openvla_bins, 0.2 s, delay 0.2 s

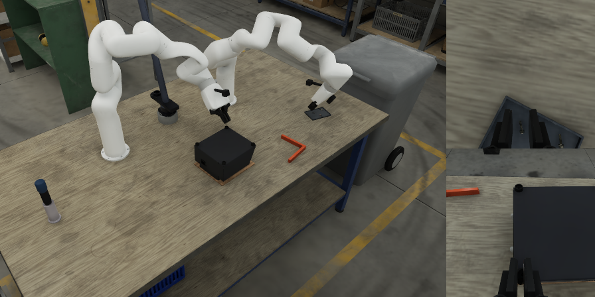R 8 -138 1714, 48 88 -1, -75 41 -52, 6. L 463 -223 1988, -35 49 80, 63 -50 59, 18. Camera 1172, 1 -76 -65

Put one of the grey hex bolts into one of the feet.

129 130 126 128 128 128 0 128 128 128 128 128 128 50
